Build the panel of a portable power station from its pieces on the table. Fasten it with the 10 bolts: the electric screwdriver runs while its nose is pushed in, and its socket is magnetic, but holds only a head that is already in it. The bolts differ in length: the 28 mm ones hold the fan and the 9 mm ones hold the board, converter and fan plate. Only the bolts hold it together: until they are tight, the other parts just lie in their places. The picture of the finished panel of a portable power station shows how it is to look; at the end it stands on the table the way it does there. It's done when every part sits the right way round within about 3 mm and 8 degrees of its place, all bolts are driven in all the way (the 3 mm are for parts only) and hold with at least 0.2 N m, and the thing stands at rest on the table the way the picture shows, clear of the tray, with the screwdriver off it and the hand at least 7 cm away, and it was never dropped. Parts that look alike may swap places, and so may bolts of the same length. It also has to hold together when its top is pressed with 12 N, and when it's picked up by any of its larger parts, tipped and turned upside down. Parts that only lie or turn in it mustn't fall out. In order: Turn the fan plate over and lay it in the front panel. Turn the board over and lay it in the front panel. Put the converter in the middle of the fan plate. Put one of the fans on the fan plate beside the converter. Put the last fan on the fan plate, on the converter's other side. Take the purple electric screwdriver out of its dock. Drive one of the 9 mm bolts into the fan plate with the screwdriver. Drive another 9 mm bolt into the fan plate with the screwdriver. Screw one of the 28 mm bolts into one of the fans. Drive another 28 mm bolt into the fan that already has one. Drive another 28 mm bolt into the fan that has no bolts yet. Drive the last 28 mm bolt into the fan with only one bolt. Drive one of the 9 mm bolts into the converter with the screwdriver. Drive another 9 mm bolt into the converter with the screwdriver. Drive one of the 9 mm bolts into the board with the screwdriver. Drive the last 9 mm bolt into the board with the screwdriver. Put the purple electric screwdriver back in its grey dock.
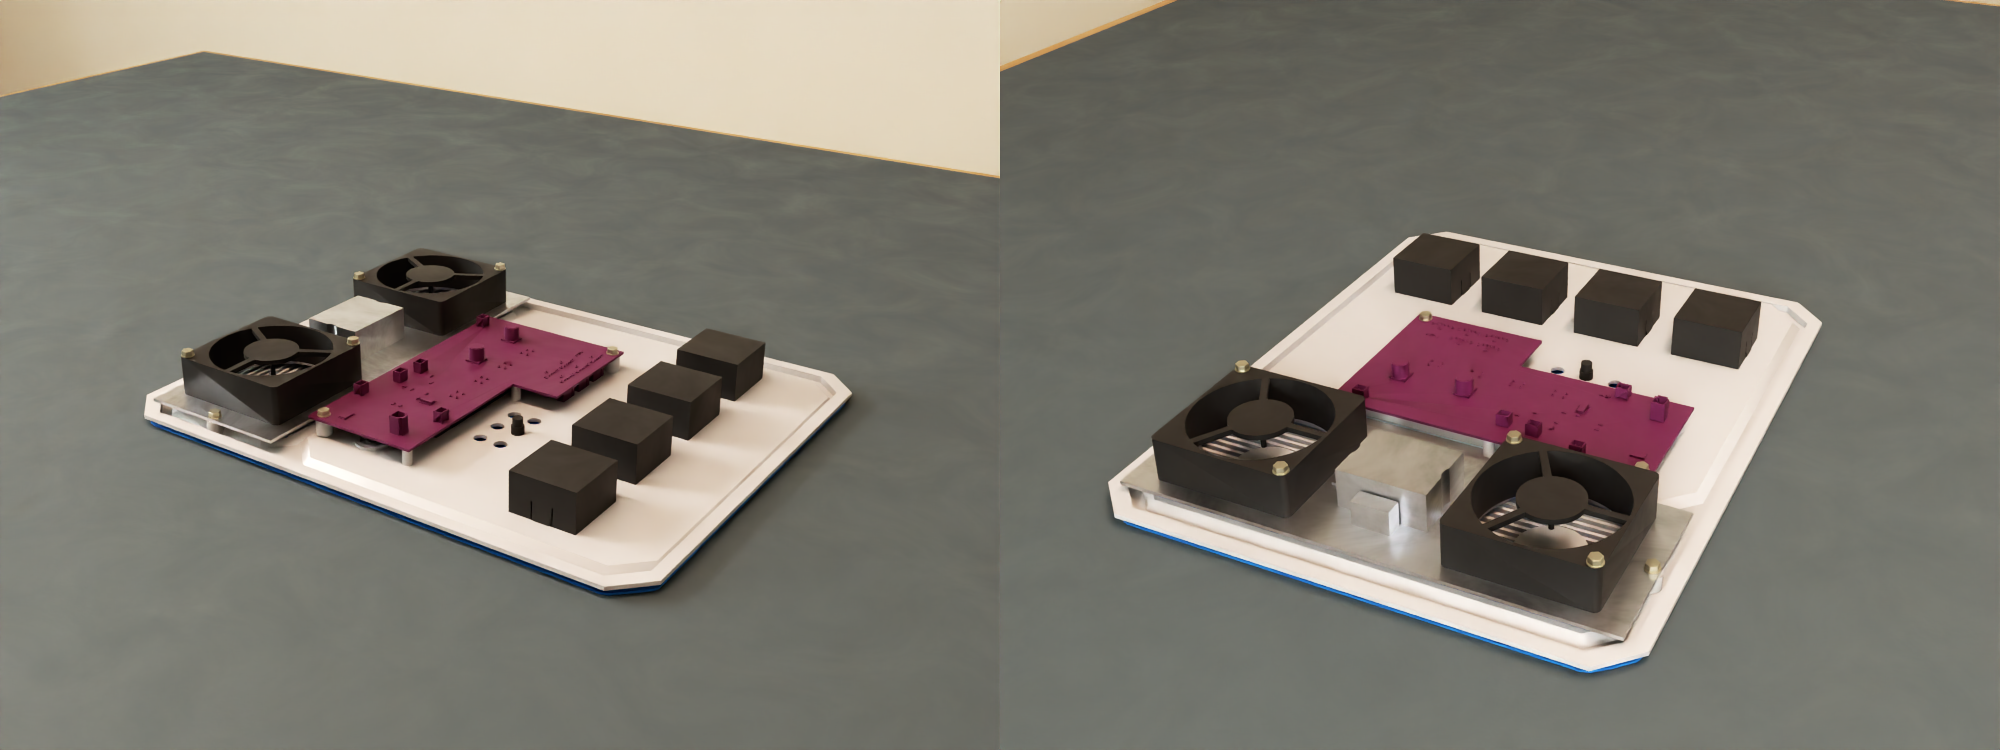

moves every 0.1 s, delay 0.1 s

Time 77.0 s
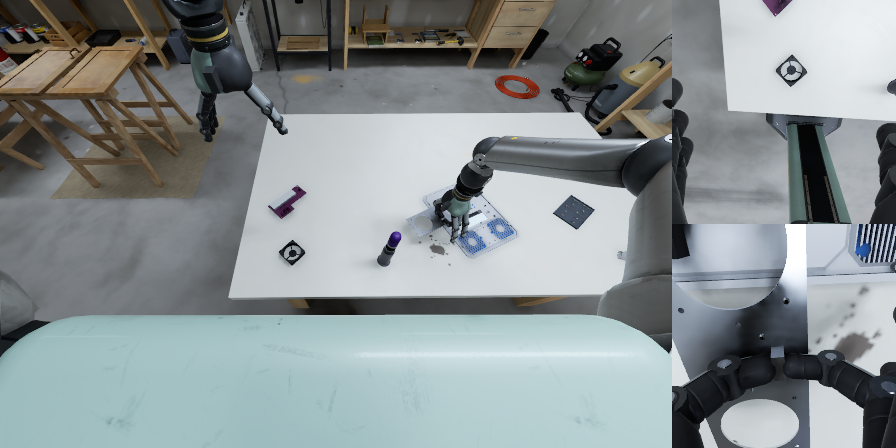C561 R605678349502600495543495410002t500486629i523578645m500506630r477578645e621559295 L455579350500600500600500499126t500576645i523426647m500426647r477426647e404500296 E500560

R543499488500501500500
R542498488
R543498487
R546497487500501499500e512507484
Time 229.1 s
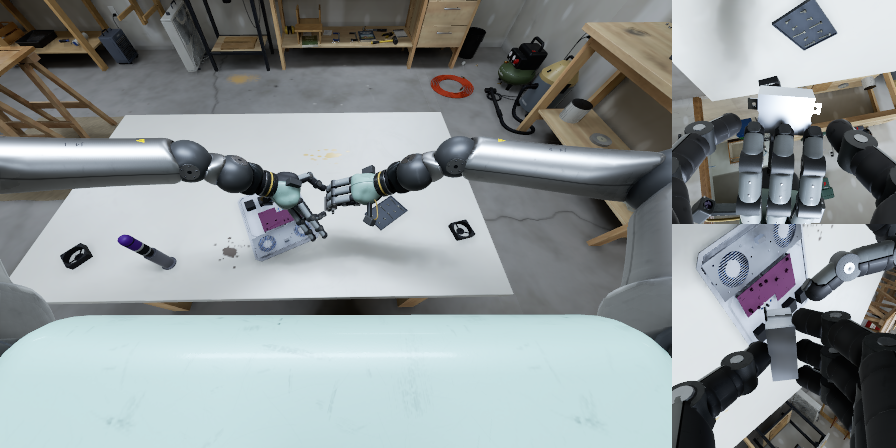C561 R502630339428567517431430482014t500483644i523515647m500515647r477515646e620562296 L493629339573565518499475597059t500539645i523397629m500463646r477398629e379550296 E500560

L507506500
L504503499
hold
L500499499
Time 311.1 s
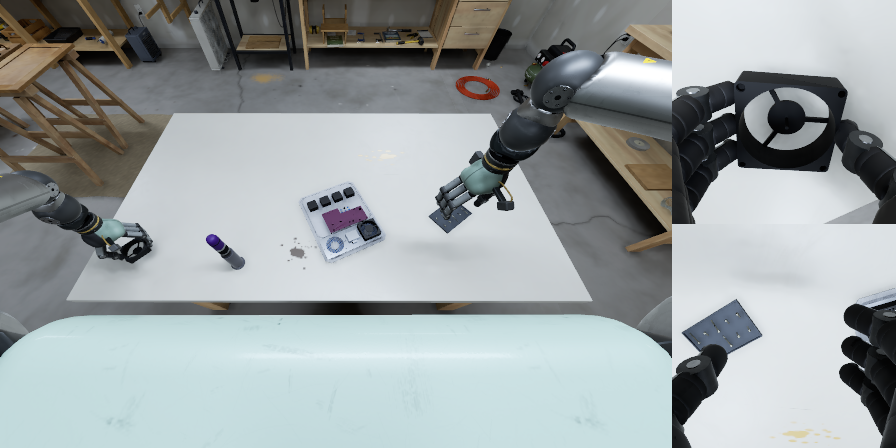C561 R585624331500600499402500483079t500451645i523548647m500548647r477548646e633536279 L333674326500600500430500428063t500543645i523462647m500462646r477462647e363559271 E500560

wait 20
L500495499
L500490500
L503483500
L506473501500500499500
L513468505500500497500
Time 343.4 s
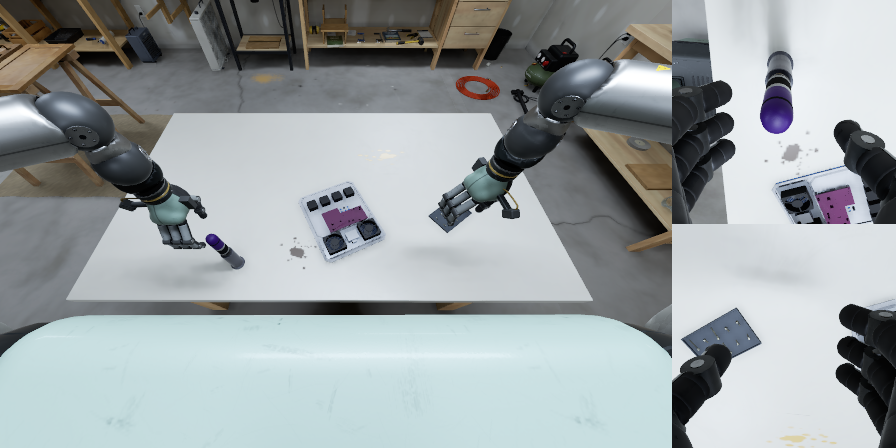C561 R587624327500600500401500484074t500453645i523545647m500545647r477545646e635533275 L411630319500600500502500600070t500545645i523457647m500457647r477457647e362536269 E500560

R500499498500500500500
hold
hold
hold
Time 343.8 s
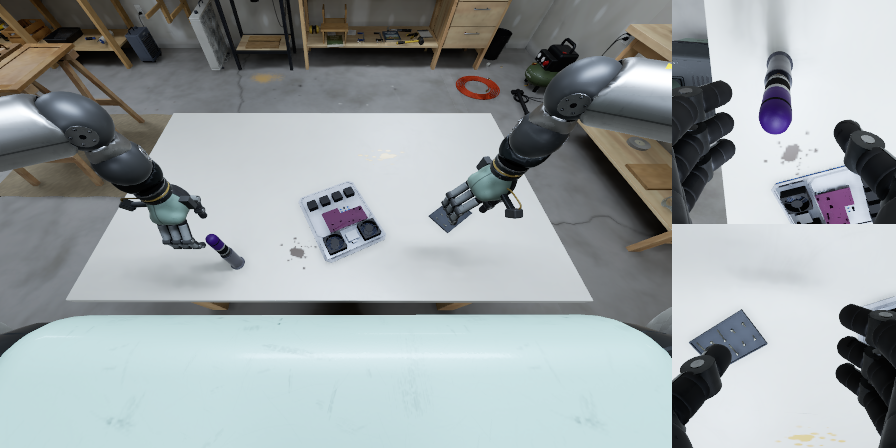C561 R587623326500600500401500485074t500453645i523545647m500545647r477545646e635533275 L411630319500600500502500600070t500545645i523457647m500457647r477457647e363536269 E500560

hold
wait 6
L501502499
L504506499
L508514499
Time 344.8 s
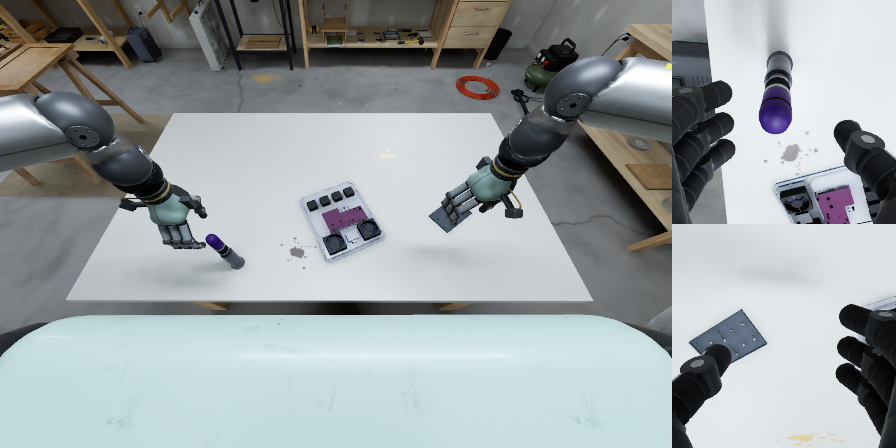C561 R587623326500600500401500484074t500453645i523545647m500545647r477545646e635533275 L412630319500600500502500600070t500545645i523457647m500457647r477457647e363537270 E500560

L511524499
L510533498500500499500
L505537498e503520510
R500499499e499499501 L502536498e501525507
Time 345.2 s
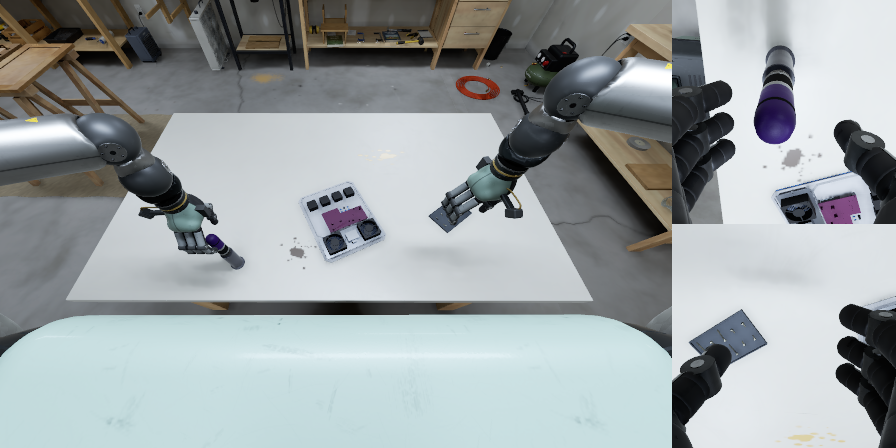C561 R587623326500600500401500484074t500453645i523545647m500545647r477545646e635534275 L415642319500600499502501600070t500545645i523457647m500457647r477457647e365541276 E500560

L501533499
L501529499
L500522499e501515504
L500514499
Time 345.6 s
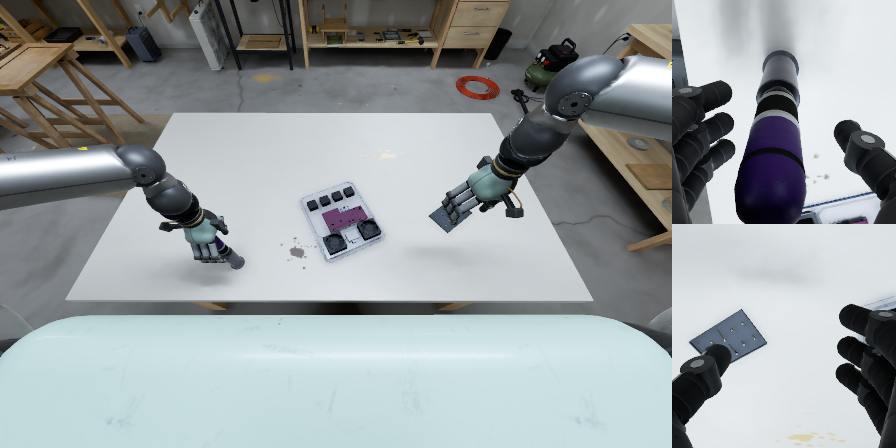C561 R587623326500600500401500484074t500453645i523545647m500545647r477545646e635533275 L416656318500600499502501600070t500545645i523457647m500457647r477457647e366549279 E500560

L499509499
L499505500
hold
hold
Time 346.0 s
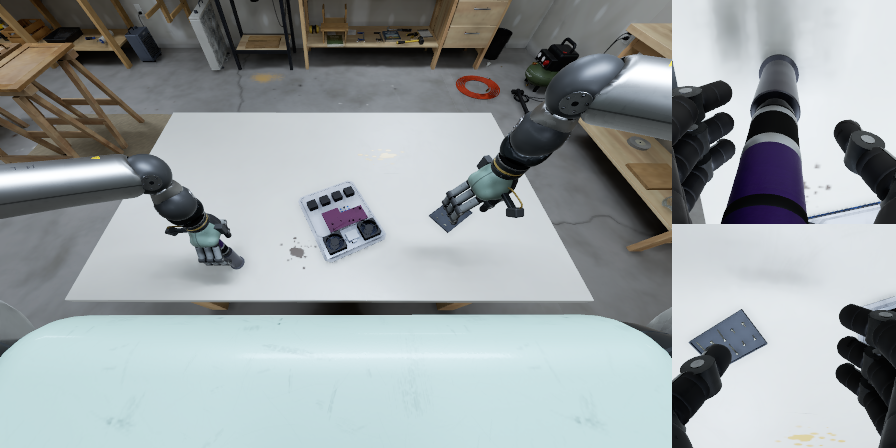C561 R587623326500600500401500484074t500453645i523545647m500545647r477545646e635532275 L416660319501600500502500600070t500545645i523457647m500457647r477457647e366550279 E500560

Lt500498500i500502500m500502500r500502500
Lt500495500i500505500m500505500r500505500
hold
Lt500495500i500505500m500505500r500505500
Lt500495500i500505500m500505500r500505500
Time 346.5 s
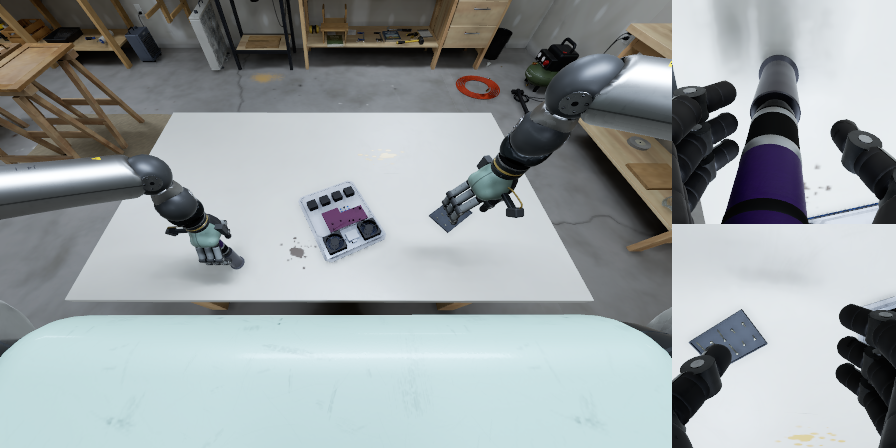C561 R587623326500600500401500485074t500453645i523545647m500545647r477545646e635532275 L416660319501600500502500600062t500541645i523461647m500461647r477461647e366550279 E500560

Lt500495500i500505500m500505500r500505500
Lt500495500i500505500m500505500r500505500
Lt500495500i500505500m500505500r500505500
Lt500495500i500505500m500505500r500505500
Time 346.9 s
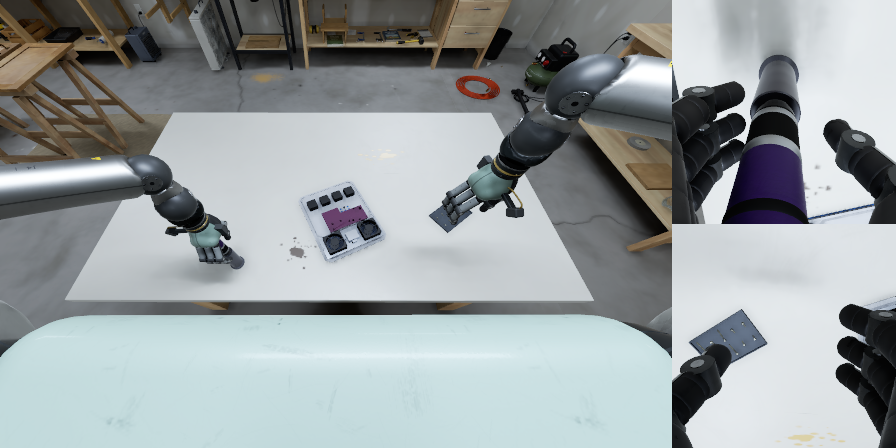C561 R587623326500600500401500484074t500453645i523545647m500545647r477545646e635532275 L416660319501600500502500600051t500536645i523467647m500467647r477467647e366550279 E500560

Lt500495500i500505500m500506500r500506500
Lt500495500i500506500m500506500r500506500
Lt500495500i500506500m500501500r500506500
Lt500495500i500506500r500506500
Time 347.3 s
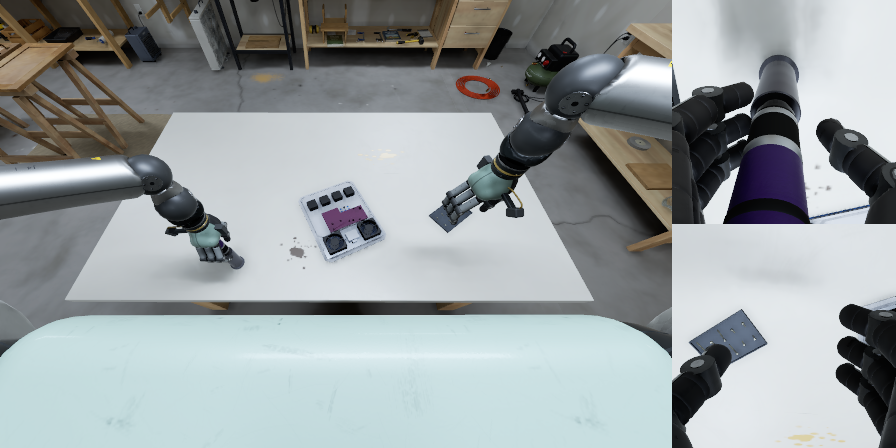C561 R587623326500600500401500484074t500453645i523545647m500545647r477545646e635532275 L416660319501600500502500600042t500531645i523473647m500471647r477473647e366550279 E500560

Lt500495500i500506500r500506500
Lt500495500i500506500r500506500
Lt500495500i500506500r500506500
Lt500495500i500506500r500506500
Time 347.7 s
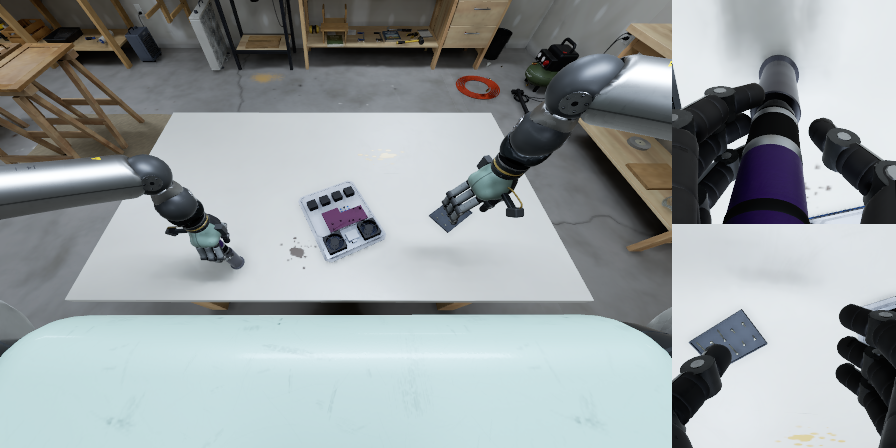C561 R587623326500600500401500484074t500453645i523545647m500545647r477545646e635532275 L416660319501600500502500600037t500525645i523480647m500470647r477480647e366550279 E500560

Lt500495500i500506500r500506500
Lt500495500i500506500r500506500
Lt500495500i500506500r500506500
Lt500495500i500507500r500506500
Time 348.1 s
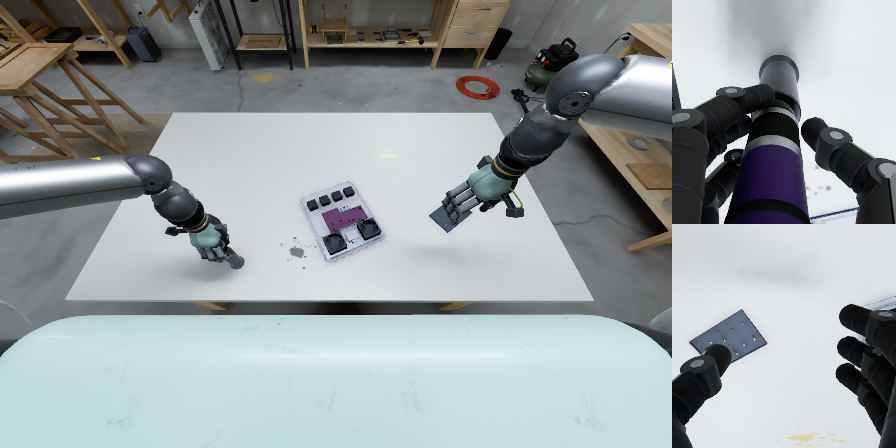C561 R587623326500600500401500484074t500453645i523545647m500545647r477545646e635532275 L416660319501600500502500600032t500520645i523486647m500470647r477487647e366550279 E500560

Lt500495500i500507499r500506499
Lt500500499i500508499r500506500
Lt500495498i500504498m500504499r500503499
Lt500485494i500508496m500510498r500506497
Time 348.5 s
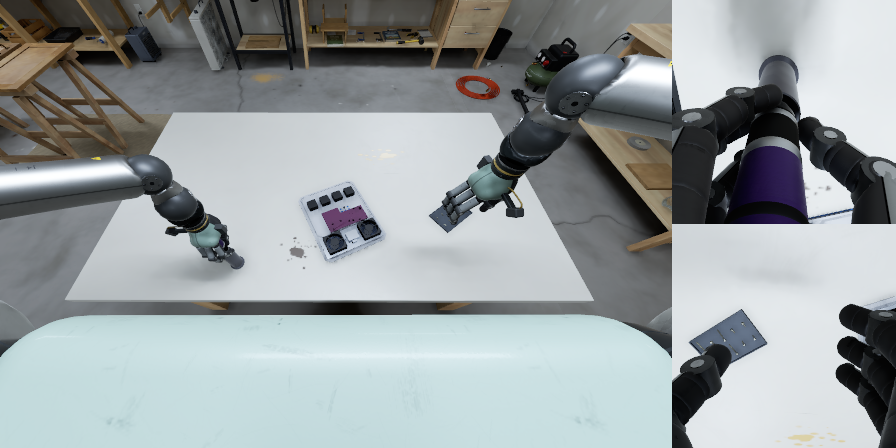C561 R587623326500600500401500484074t500453645i523545647m500545647r477545646e635532275 L416660319501600500502500600030t500518645i523490648m500470647r477494647e366550279 E500560

Lt500476488i500512494m500515496r500510494
Lt500475487i500513494m500516496r500510495
Lm500518496
Li500506498m500519495
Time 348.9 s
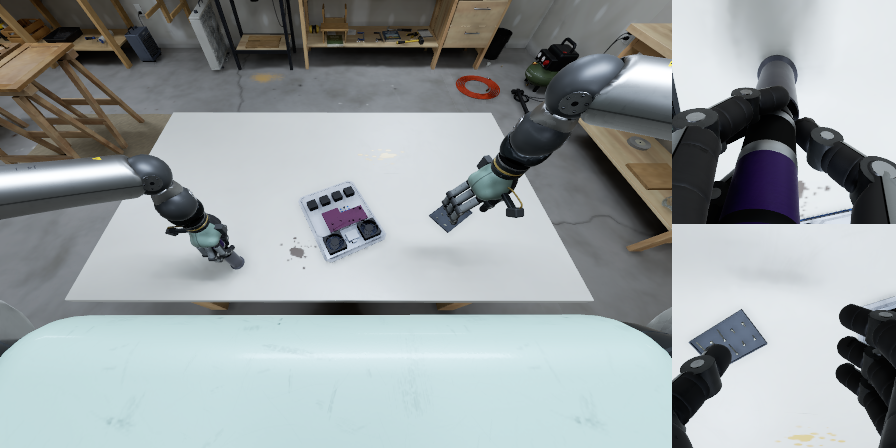C561 R587623326500600500401500484074t500453645i523545647m500545647r477545646e635532274 L416660319501600500502500600026t500514644i523498644m500470647r477503642e366550279 E500560

Li500502499m500520494
Li500501500
Li500501500
hold
L500495497i500501500
L500491497
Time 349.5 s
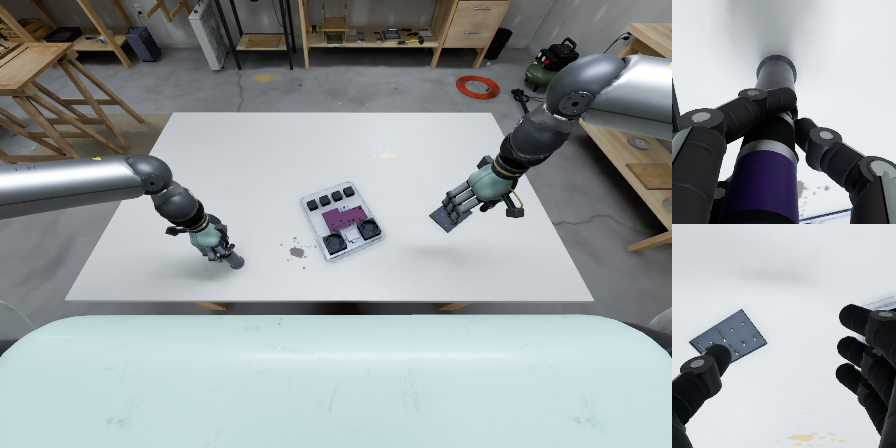C561 R587623326500600500401500484074t500453645i523545647m500545647r477545646e635532274 L416659319501600500502500600026t500513644i523498644m500470647r477505641e366550278 E500560

L500485497m500521494
L500479498
L500472499t500478489m500522494
L500466499
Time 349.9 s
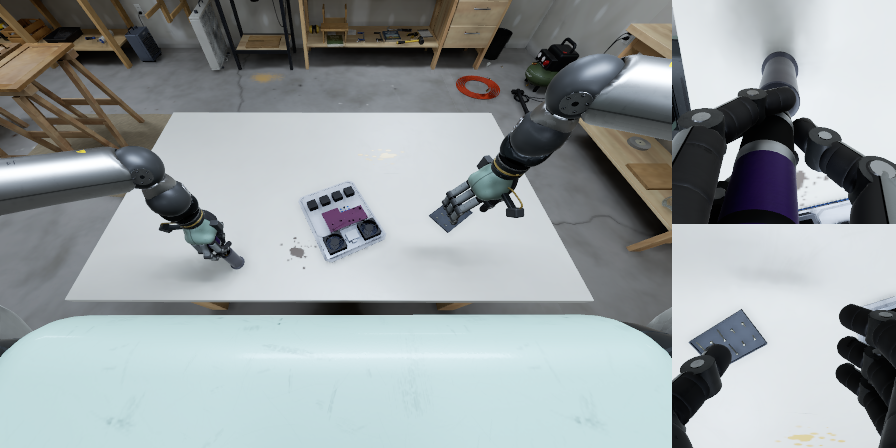C561 R587623326500600500401500484074t500453645i523545647m500545647r477545646e635532275 L416651318501600500502500600025t500513644i523498645m500470647r477505641e365547276 E500560

L500462499r500502499
L500461500
L499464500m500523493
L499468499e500483497
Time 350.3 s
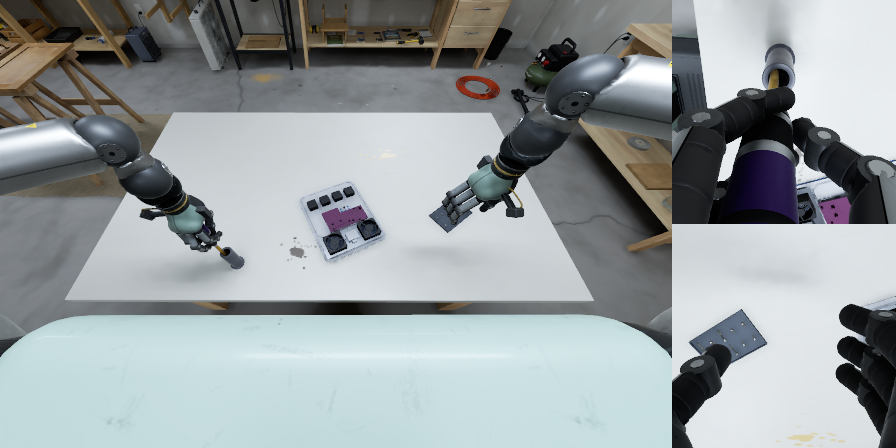C561 R587623326500600500401500484074t500453645i523545647m500545647r477545646e635532275 L415635319501600500502500600025t500512644i523498645m500469647r477505641e363543272 E500560

L499476499
L500485500i500501500
L500493499m500524493
hold
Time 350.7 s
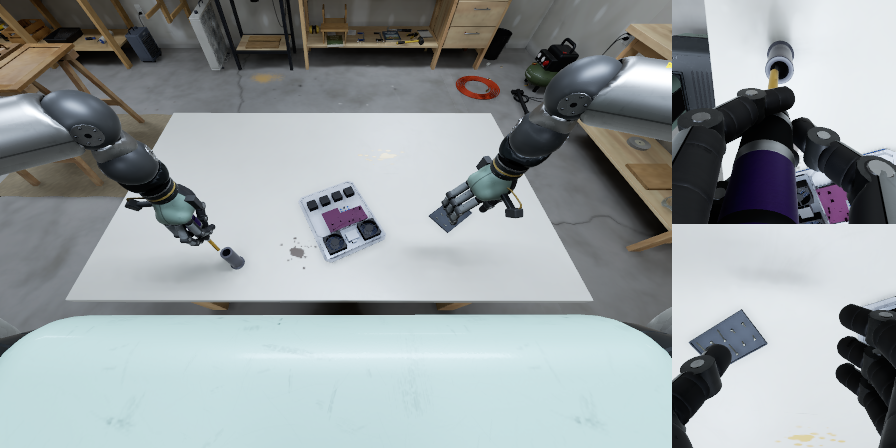C561 R587623326500600500401500484074t500453645i523545647m500545647r477545646e635533275 L415629319501600500502500600025t500512644i523497645m500469647r477505641e363540271 E500560

hold
hold
hold
hold
Li500501500
hold
hold
Lr500502499
hold
hold
hold
Li500500501
hold
hold
Li500501500
hold
hold
Lm500525492
hold
hold
Li500499500
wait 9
Lt500480489
hold
B500496500
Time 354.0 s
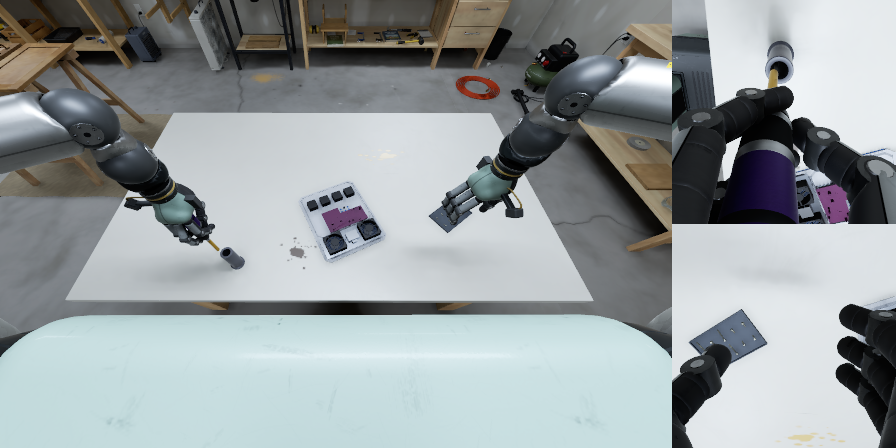C561 R587623326500600500401500484074t500453645i523545647m500545647r477545646e635533275 L415629319501600500502500600025t500512644i523497646m500469647r477506641e363540271 E500560

Lt500479489i500500501m500526492r500503499 B499485500
B499472500
B498460500
Lr500501499 B498450500
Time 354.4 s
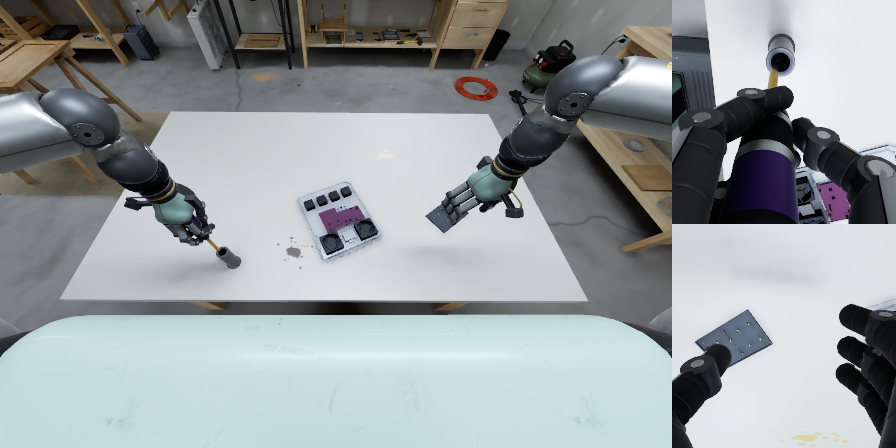C561 R588623326501600500401501484074t500453645i523545647m500545647r477545646e640533274 L416629319501600500502500600025t500512644i523497646m500469647r477507641e368539271 E500560

B498442501
Lm500526491 B498439501
B497438500
B497441500
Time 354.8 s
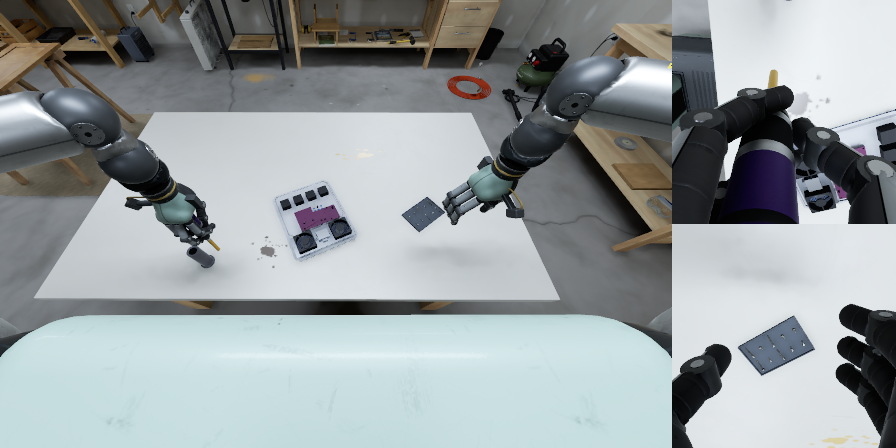C561 R587623326500600500401500485074t500453645i523545647m500545647r477545646e638533274 L415628319500600500502500600025t500512644i523497646m500469647r477507640e366540271 E500560

B497446500
B498455500
B498465500
B499479500
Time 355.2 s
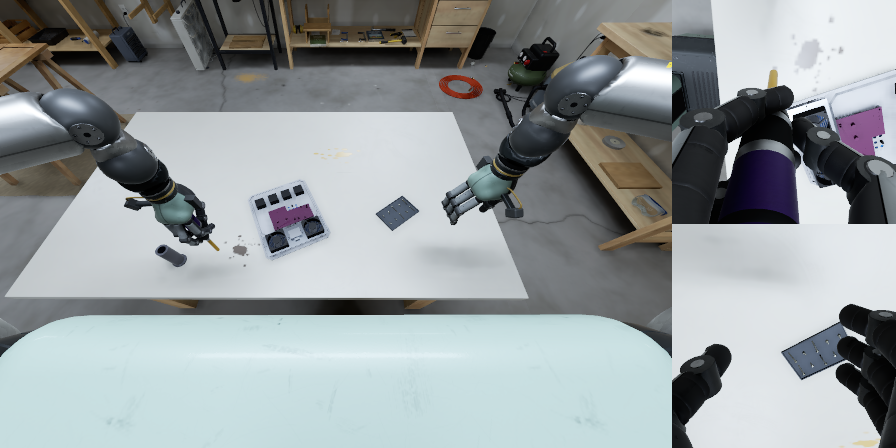C561 R587623326500600500401500484074t500453645i523545647m500545647r477545646e635533275 L414628319500600500502500600025t500512644i523497646m500469647r477507640e363540271 E500560

B500491500
hold
Li500499500
hold
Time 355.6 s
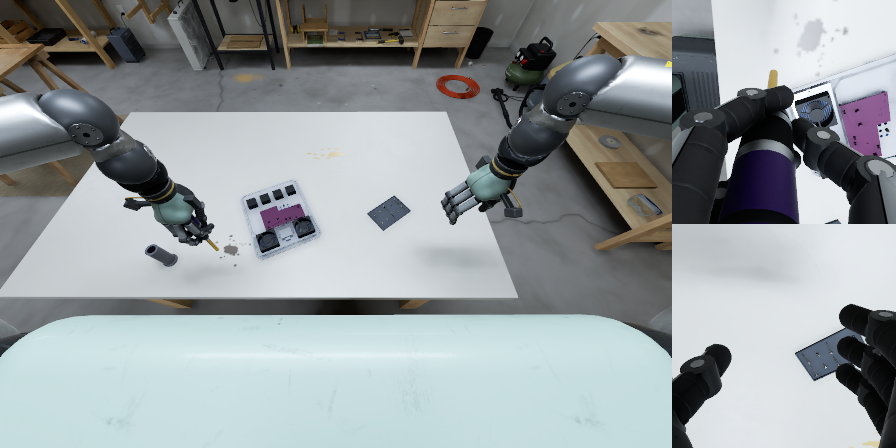C561 R587623326500600500401500484074t500453645i523545647m500545647r477545646e635532275 L415629319501600500502500600025t500512644i523497646m500469647r477507640e363540271 E500560

hold
hold
hold
hold
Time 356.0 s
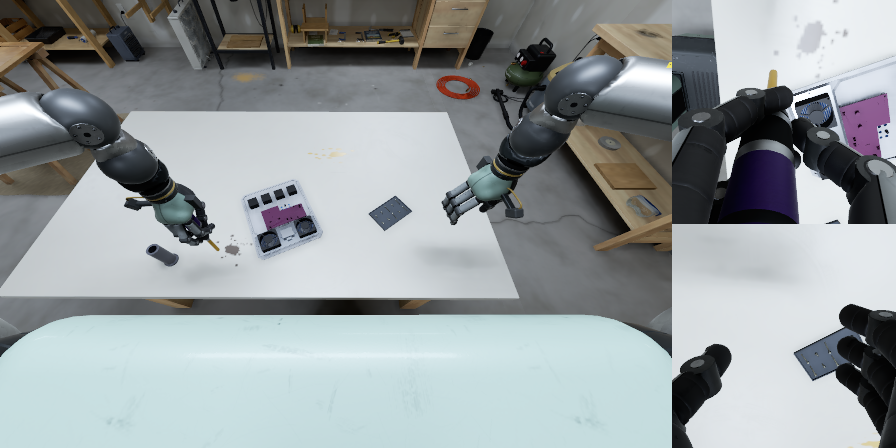C561 R587623326500600500401500485074t500453645i523545647m500545647r477545646e635533275 L415629319500600500502500600025t500512644i523496646m500469647r477507640e363540271 E500560

hold
Li500499501
hold
hold
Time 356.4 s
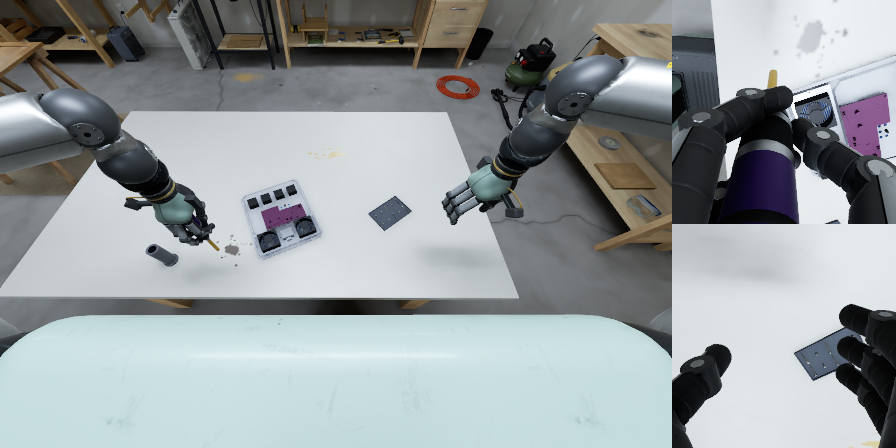C561 R587623326500600500401500485074t500453645i523545647m500545647r477545646e635533275 L415629319501600500502500600025t500512644i523496646m500469647r477507640e363540271 E500560

hold
hold
hold
hold
hold
hold
hold
Lm500527491
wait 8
Lt500480490
hold
hold
Rt500497501i500505500m500503501r500505501 Lt500479489m500527490
Rt500489503i500519500m500511502r500521500
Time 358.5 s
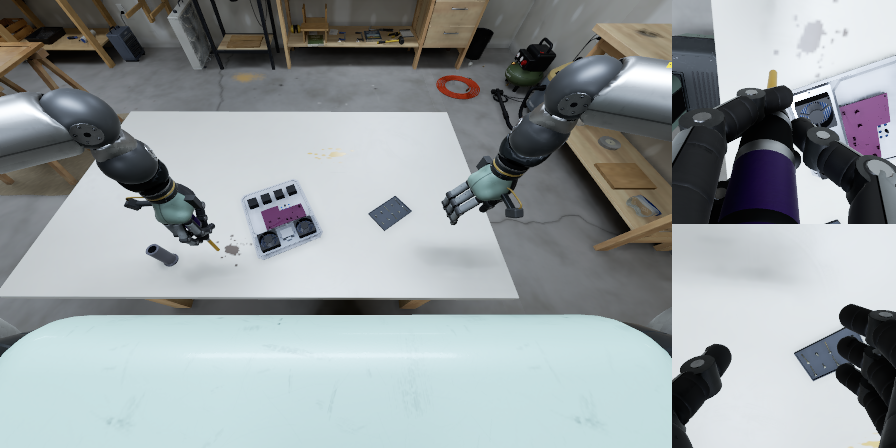C561 R587623326500600500401500484074t500453645i523545647m500545647r477545646e635533275 L415629319501600500502500600025t500512644i523496646m500469647r477507640e363540271 E500560

Rt500481502i500537495m500520501r500534496
Rt500478500i500543488m500524499r500546485
Rt500481498i500533486m500518498r500533486
Ri500518490r500520489
